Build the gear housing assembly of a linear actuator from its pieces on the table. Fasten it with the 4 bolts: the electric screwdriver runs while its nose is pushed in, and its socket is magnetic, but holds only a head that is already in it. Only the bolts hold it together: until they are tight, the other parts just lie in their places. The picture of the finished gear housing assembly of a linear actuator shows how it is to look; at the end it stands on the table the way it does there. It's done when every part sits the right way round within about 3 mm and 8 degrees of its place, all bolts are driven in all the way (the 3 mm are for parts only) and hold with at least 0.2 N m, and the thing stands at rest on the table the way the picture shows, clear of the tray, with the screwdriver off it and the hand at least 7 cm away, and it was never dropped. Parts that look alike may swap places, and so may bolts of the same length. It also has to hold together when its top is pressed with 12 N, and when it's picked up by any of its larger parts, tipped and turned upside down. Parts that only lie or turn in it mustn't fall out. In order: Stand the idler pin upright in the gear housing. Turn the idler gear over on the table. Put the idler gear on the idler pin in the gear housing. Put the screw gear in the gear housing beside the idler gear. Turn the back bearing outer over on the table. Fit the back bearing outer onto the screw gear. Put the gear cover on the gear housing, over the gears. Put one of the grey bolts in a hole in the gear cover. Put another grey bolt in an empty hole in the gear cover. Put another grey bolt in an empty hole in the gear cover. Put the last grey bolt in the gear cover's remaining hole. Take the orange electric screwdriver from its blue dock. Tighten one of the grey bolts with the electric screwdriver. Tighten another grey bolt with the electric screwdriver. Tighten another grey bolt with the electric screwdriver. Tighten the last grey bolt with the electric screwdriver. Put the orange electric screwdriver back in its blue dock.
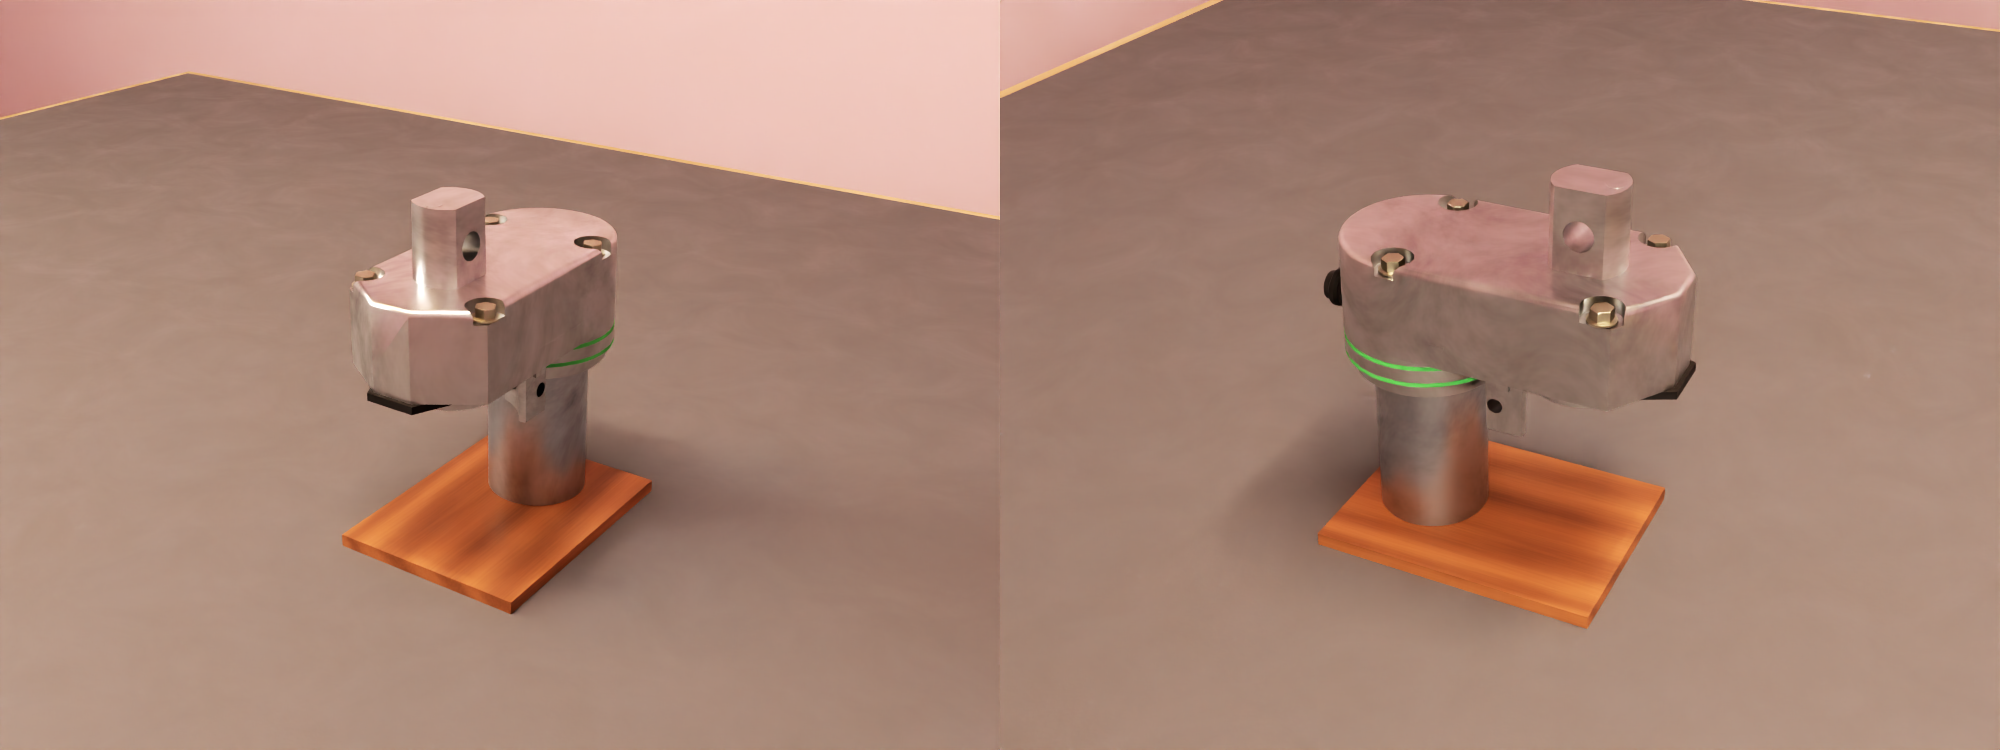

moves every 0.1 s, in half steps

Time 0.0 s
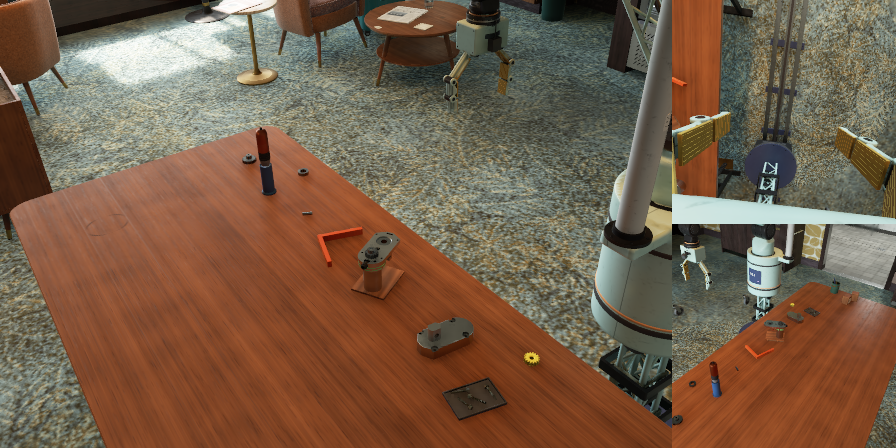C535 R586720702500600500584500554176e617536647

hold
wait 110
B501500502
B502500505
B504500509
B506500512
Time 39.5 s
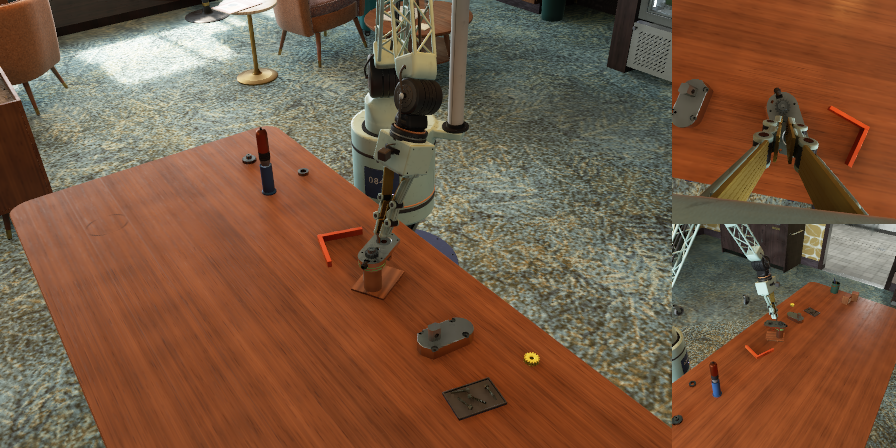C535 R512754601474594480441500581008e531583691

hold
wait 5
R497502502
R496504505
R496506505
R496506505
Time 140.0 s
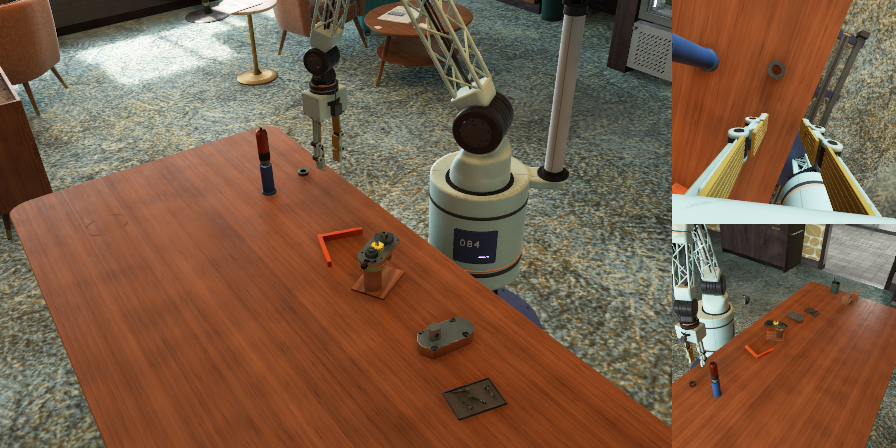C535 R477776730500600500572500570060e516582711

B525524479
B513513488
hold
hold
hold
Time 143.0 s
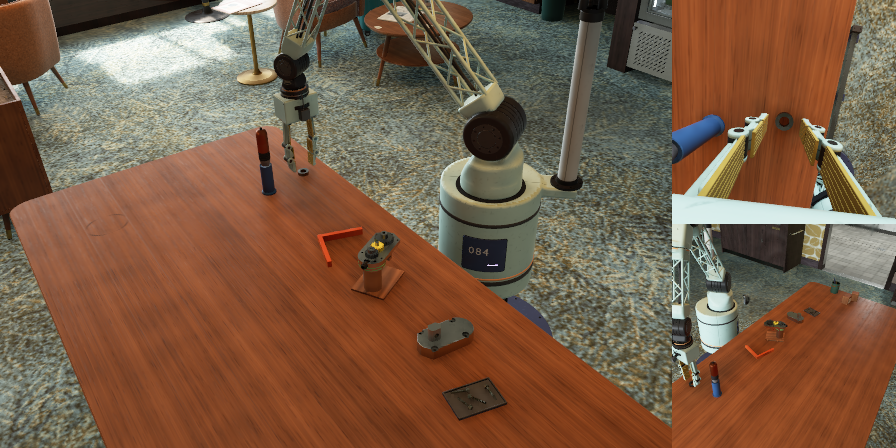C535 R452784744500600500584500554060e503597716

hold
hold
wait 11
R500502500500500500497
R500506500
R500510500500500500494
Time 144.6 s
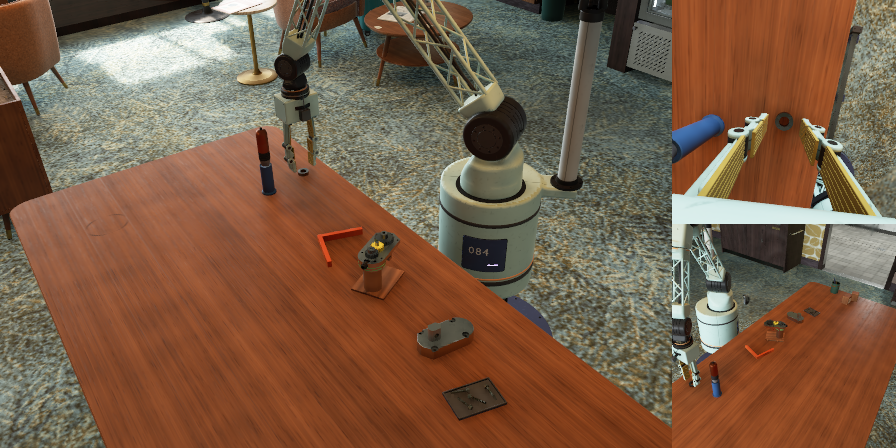C535 R452784744500600500584500554060e503597716

R501514502500500500504
R500516503
R500520500
R499518498
R500514500
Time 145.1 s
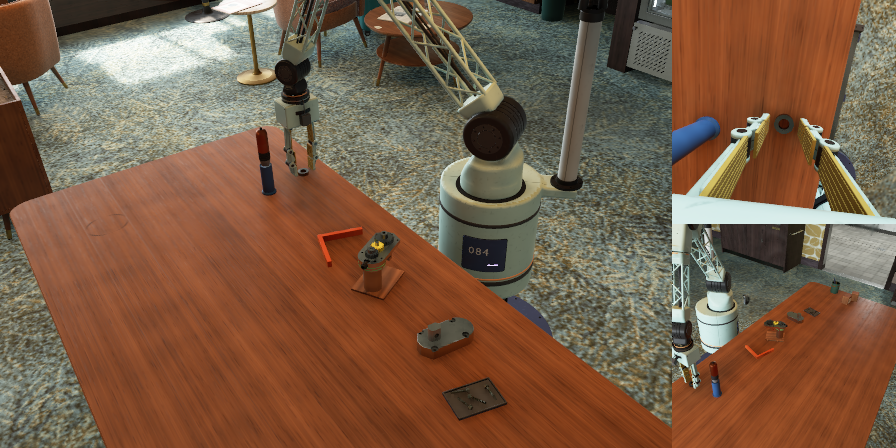C535 R452789744500600500584500554054e500600718

R500508500500500500503
R500504500500500500503
R500502500501500502496
hold
R500500500500500500500
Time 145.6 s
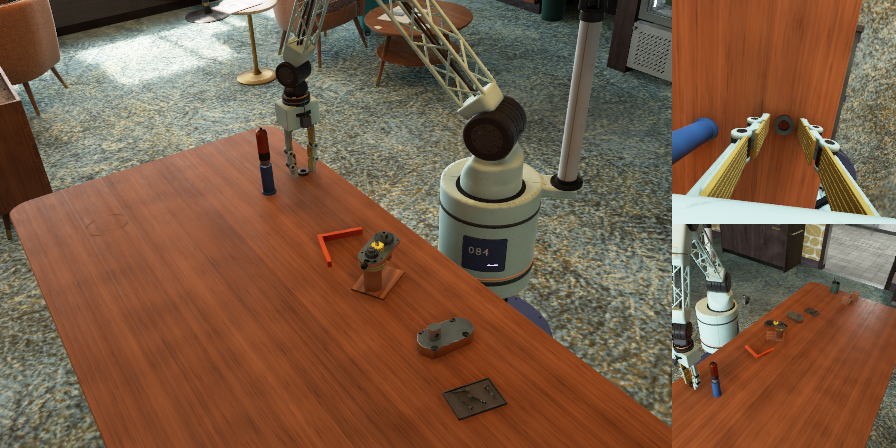C535 R452790744500600500584500554053e499600718

hold
R500500500500500500460
R500500500500500500460
R500500500500500500460
hold
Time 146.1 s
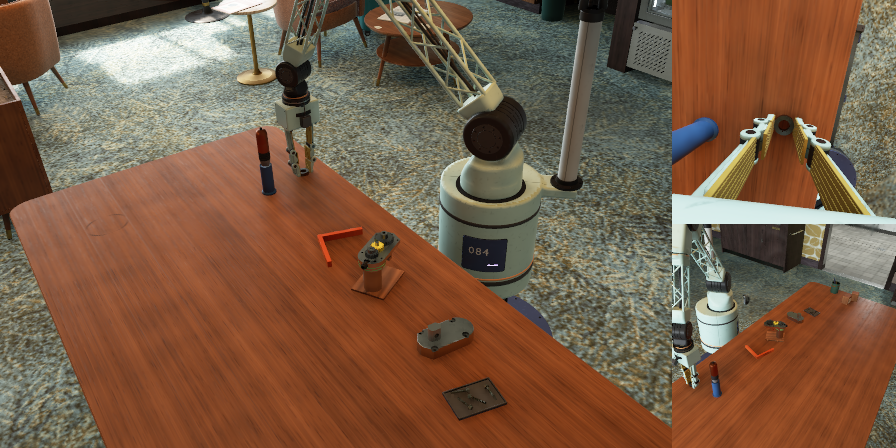C535 R452790744500600500584500554035e499601719

hold
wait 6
R500496500
R500490500
R502484496
R504480492
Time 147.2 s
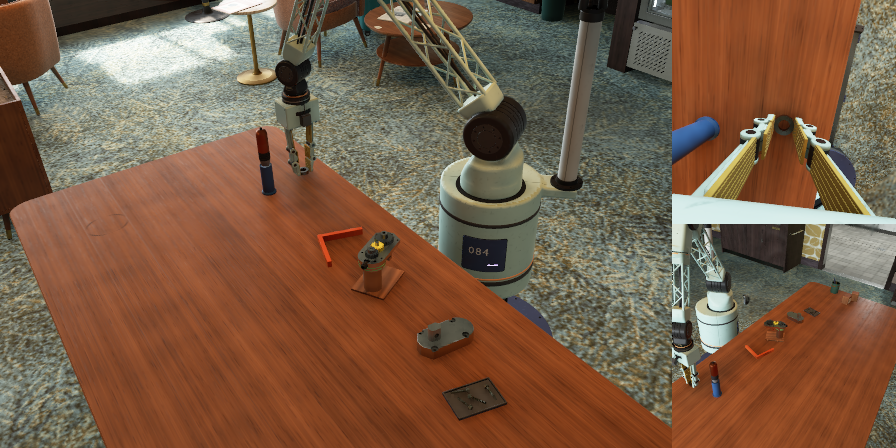C535 R452788744500600500584500554035e500599718

R513478481
R521482468
R532490452
R537496444
R537502444
